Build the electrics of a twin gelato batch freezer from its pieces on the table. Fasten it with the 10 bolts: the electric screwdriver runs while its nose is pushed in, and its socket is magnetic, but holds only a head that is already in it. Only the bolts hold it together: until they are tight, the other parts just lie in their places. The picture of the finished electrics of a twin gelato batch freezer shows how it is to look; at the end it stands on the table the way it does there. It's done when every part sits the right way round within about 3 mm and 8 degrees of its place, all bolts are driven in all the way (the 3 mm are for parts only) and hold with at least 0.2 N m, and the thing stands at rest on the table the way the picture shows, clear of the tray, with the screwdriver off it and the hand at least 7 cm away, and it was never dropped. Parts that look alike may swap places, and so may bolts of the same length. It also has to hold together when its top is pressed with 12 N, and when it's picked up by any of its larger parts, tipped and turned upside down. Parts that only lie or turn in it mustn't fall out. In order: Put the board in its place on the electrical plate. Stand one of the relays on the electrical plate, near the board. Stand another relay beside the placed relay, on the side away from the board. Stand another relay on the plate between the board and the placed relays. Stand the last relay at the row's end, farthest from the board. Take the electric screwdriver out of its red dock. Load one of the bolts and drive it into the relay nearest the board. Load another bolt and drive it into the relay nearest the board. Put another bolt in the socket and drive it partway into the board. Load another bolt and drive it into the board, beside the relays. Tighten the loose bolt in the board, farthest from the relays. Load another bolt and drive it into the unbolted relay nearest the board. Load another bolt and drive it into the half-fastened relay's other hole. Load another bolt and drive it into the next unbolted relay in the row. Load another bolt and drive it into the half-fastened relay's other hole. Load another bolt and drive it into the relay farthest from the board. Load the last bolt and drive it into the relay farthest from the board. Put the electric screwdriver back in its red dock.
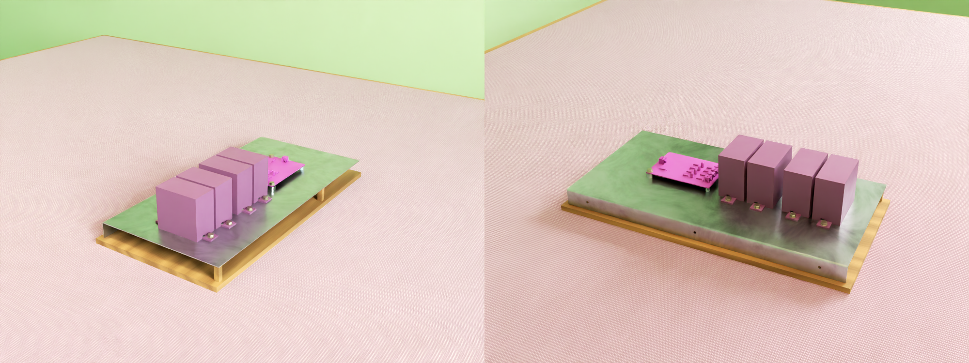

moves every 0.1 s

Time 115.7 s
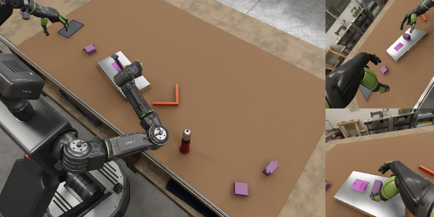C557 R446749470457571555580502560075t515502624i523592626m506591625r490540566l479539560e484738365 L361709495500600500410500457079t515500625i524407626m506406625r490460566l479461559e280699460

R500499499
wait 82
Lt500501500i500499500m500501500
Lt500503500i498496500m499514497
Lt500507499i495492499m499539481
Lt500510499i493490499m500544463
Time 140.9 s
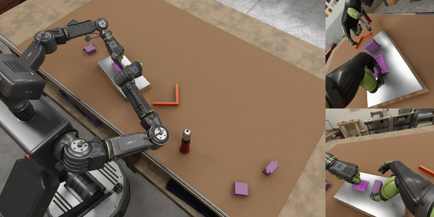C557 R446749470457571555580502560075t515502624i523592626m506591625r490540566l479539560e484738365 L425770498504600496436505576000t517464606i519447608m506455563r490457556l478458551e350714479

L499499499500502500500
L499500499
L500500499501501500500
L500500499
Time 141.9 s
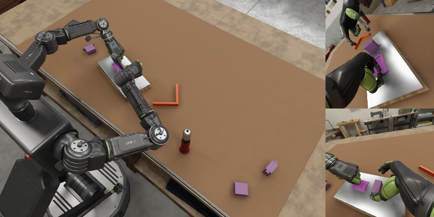C557 R446749470457571555580502560075t515502624i523592626m506591625r490540566l479539560e484738365 L425770498503600496438505578000t517464606i519447608m506455563r490457556l478458551e351714479

hold
L499499499
hold
hold
Lt501494497
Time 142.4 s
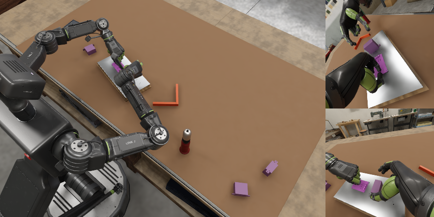C557 R446749470457571555580502560075t515502624i523592626m506591625r490540566l479539560e484738365 L425770498503600496438505578000t517464606i519447608m506455563r490457556l479458551e351714479

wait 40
Lt501497498i501503498
Lt500499500i500501500
Lt500502500i500498500
L500498498
L500497498i500497500m500500501r500500501
L500496499t500499500i499496500m500501505r500501502l500502503
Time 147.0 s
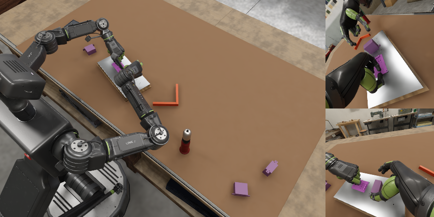C557 R446749470457571555580502560075t515502624i523592626m506591625r490540566l479539560e484738365 L425770498503600496438505578001t517466606i519445608m506455563r490457556l479458551e351714479

L500494499t500501500i499495500m500500506r500503506l500502505
L500492499m500500506r500502508l500502506
L498487500t500502500i499496500m500500502r500501506l500501505
L496479503i500498500m500500502r500500504
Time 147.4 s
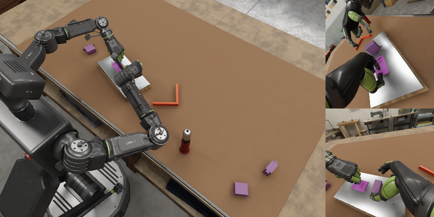C557 R446749470457571555580502560075t515502624i523592626m506591625r490540566l479539560e484738365 L425767499503600496438505578004t517467606i518440608m506456570r490460564l479461558e351713479

L495473505m500500502l500500502
L496474505
L497480503m500500502r500500501
L499489500m500500502
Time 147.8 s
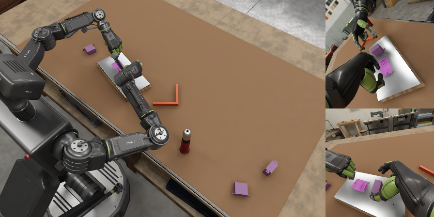C557 R446749470457571555580502560075t515502624i523592626m506591625r490540566l479539560e484738365 L423757501504600496438505578005t517467606i518438608m506456572r490460566l479461560e350708479

L500496499m500500502
hold
Lm500500501
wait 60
R500498498
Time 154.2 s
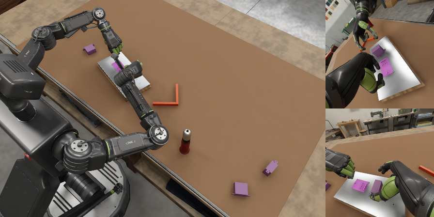C557 R446749470457571555580502560075t515502624i523592626m506591625r490540566l479539560e484738365 L423756501503600496438505578005t517467606i518438608m506456574r490460566l479461560e350708479

R503494496499500500500
R507488492498501500500
R513480485496501500500
R519472478494502499500
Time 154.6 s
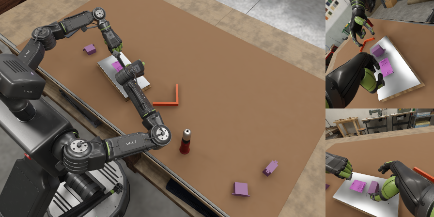C557 R449744467458573553581503559075t515502624i523592626m506591625r490540566l479539560e486735364 L423756501503600496438505578005t517467606i518438608m506456574r490460566l479461560e350708479

R523466474492502499500
R524463472491502500500
R525462472491502500500e512469487
R526463472491502499500
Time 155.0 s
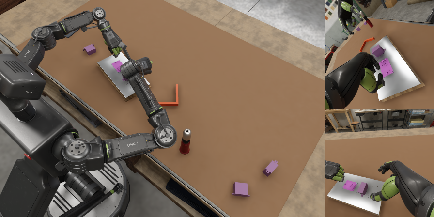C557 R461728454460580545583510555075t515502624i523592626m506591625r490540566l479539560e492723358 L423756501503600496438505578005t517467606i518438608m506456574r490460566l479461560e350708479

R526464473491503499500
R526466473491503500500
R528472471490502499500
R530479468490503499500
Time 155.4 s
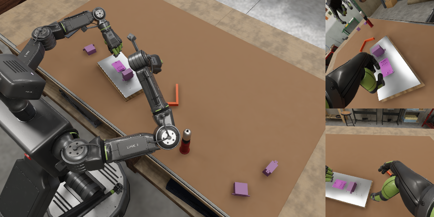C557 R474715441463586534585517550075t515502624i523592626m506591625r490540566l479539560e495712353 L423756501503600496438505578005t517467606i518438608m506456574r490460566l479461560e350708479

R530487465489504499500
R531494462488504498500
R532498462488504497500e504486474
R533498463489504498500e503481471
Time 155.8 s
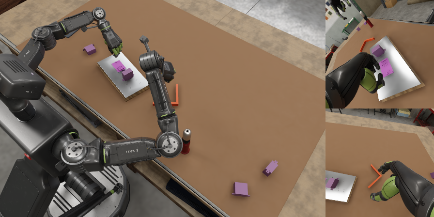C557 R486713427467591523588522542075t515502624i523592626m506591625r490540566l479539560e497707344 L423756501503600496438505578005t517467606i518438608m506456574r490460566l479461560e350708479

R534498462488504498500e501480470
R534499461488504497500e500482472 Le503498499
R534498461489504497500e499484475
R535498462489504497500e498486478
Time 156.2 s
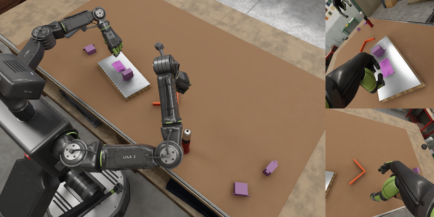C557 R503713408471596507592525531075t515502624i523592626m506591625r490540566l479539560e497699331 L423756501504600496438505578005t517467606i518438608m506456574r490460566l479461560e350707479

R535500462488505497500e497489481
R534499463488505496500e497489484
R534498463489505496500e496490485
R534498462489504496500
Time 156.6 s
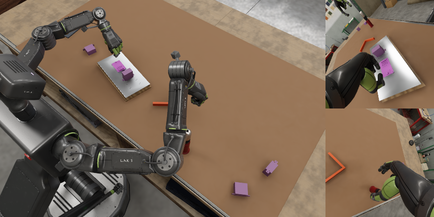C557 R519713392476597493595525520075t515502624i523592626m506591625r490540566l479539560e495694323 L423757501503600496438505578005t517467606i518438608m506456574r490460566l479461560e350707479

R533498462488504496500
R533498464489504495500
R534499464489505495500
R534500464489505495500e499497494
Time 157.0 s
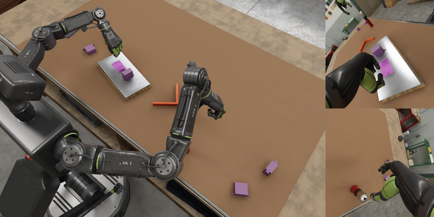C557 R535713375481596478597522510075t515502624i523592626m506591625r490540566l479539560e495694319 L423756501503600496438505578005t517467606i518438608m506456574r490460566l479461560e350708479

R533501464489504495500
R532502464489504495500
R530509465490504495500
R529516468491503495500
